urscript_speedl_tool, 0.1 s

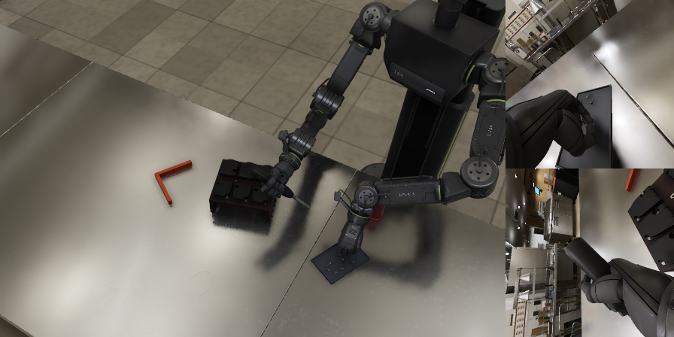R 47 1101 842, -6 -24 -97, -75 65 -12, 0, tips 31 55 86, 16 30 60, 5 28 60, -7 25 56, -18 25 53. L 256 1312 788, -8 100 4, 37 -1 93, 0, tips 14 -33 91, 16 -44 92, 5 -37 57, -8 -34 51, -18 -34 45. Base. Camera 1326, 0 76 65, 100 0 0

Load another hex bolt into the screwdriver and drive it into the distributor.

speedl(in_tool([0.000, 0.000, 0.000, 0.00, 0.00, 0.00]), a=5) # right
rq_move(255) # right
set_thumb([0.000, 0.000, 0.000]) # right
set_index([0.000, 0.000, 0.000]) # right
set_middle([0.000, 0.000, 0.000]) # right
set_ring([0.000, 0.000, 0.000]) # right
set_little([0.000, 0.000, 0.000]) # right
speedl(in_tool([-0.027, 0.011, -0.003, 0.10, 0.01, -0.73]), a=5) # left
rq_move(255) # left
set_thumb([0.000, 0.000, 0.000]) # left
set_index([0.000, 0.000, 0.000]) # left
set_middle([0.000, 0.000, 0.000]) # left
set_ring([0.000, 0.000, 0.000]) # left
set_little([0.000, 0.000, 0.000]) # left
set_base([0.000, 0.000, 0.00])
